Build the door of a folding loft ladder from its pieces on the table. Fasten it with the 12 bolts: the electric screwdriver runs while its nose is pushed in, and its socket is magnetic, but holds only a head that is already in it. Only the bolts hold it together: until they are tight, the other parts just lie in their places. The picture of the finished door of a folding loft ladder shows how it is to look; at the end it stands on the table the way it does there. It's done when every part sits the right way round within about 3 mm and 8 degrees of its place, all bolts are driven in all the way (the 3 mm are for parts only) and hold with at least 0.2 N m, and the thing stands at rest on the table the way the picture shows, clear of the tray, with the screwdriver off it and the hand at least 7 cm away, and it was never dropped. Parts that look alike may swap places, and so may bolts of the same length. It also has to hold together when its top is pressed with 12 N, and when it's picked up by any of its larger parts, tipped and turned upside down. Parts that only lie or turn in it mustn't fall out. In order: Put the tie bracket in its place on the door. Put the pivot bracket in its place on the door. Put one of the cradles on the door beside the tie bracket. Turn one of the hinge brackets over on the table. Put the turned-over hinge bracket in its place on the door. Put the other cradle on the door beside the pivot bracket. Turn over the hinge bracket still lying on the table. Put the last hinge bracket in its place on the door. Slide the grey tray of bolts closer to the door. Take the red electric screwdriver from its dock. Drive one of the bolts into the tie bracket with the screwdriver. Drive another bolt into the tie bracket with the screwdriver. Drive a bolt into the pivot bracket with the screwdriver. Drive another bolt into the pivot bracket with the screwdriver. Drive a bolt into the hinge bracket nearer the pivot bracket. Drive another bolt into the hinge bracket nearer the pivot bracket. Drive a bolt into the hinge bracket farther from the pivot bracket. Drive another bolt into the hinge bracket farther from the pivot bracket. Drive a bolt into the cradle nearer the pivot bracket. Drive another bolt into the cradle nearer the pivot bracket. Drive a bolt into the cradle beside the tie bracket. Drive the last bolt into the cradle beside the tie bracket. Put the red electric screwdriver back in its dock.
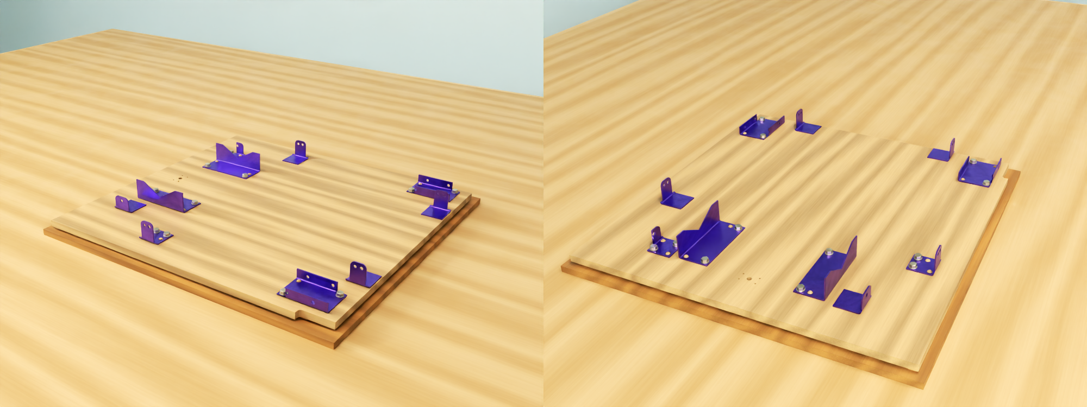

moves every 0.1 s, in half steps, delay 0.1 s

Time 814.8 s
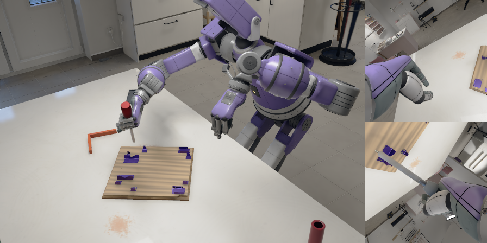C533 R426689529410515459544535417000t535564602i520540565m506539565r490537559e458688640 L519669486500600500567500574005t515468624i515438625m507456574r490459566e606647494

R565506415484448493500
R566512421484448491500e494468473
R558510433486454493500
R537506456490468494500
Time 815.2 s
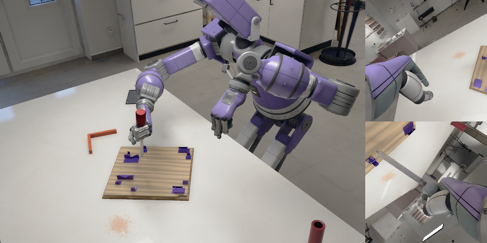C533 R441691511432511428572524435000t535564602i520540565m506539565r490537559e458686634 L519669486500600500567500574005t515468624i515438625m507456574r490459566e606647494

R526504471494478493500
R522504479497482495500e492454483
R520502479497484495500i500507494
R521502477497484495500
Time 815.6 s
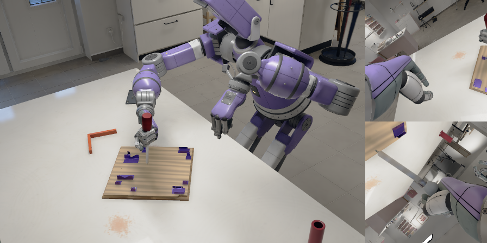C533 R447692504444509417582519447000t535564602i520540565m506539565r490537559e456677630 L519669486500600500567500574005t515468624i515438625m507456574r490459566e606647494

R535506465495476495500
R554518450494462491500
R568526441491454488500
R574530446489456486500i501506493
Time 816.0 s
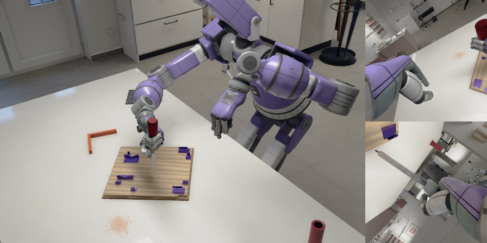C533 R456694495463508408592513464000t535564602i520540566m506539565r490537559e463688622 L519669486500600500567500574005t515468624i515438625m507456574r490459566e606647494

R568536458491462490500
R557538470494472493500
R541536482499482494500
R525530492501490496500
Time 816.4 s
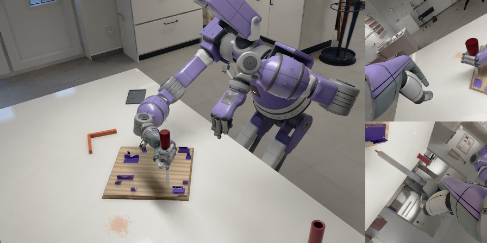C533 R470702486487504401599505488000t535564602i520540566m506539565r490537559e475695607 L519669486500600500567500574005t515468624i515438625m507456574r490459566e606647494

R512522499
R504514501r500507494e498496500
R502508500
hold
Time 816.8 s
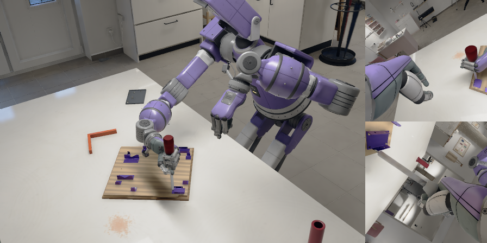C533 R473706486490505401599503491000t535564602i520540566m506539565r490537559e478696604 L519669486500600500567500574005t515468624i515438625m507456574r490459566e606647494

hold
hold
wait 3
Rr499507495
Rm499508494
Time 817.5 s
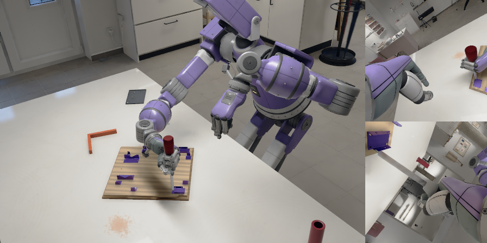C533 R473707486490505401599504490000t535564602i520540566m506539565r490537558e478696604 L519669486500600500567500574005t515468624i515438625m507456574r490459566e606647494

hold
hold
hold
R500500500
Ri501506493m500508495
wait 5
R500502500
R500506500500500502500e496494499
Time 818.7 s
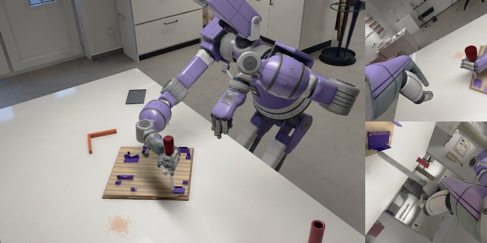C533 R472707486490505401599503490000t535564602i520540565m505539565r490537559e478696604 L519669486500600500567500574005t515468624i515438625m507456574r490459566e606647494

R502510500
R500508500
hold
R500500500
